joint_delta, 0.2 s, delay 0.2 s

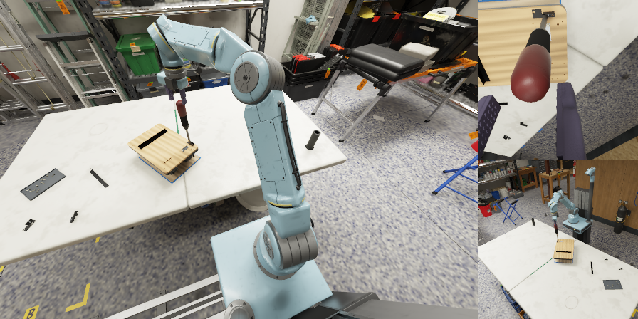R joints 5 38 44 63 -57 108 -135, 605 173 337, -5 5 -100, -72 -69 0, 52. Torso joints 451. Base. Camera 11 159 673, 59 -21 -78, -34 -94 0

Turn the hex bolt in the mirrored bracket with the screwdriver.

R514505508555525429547500
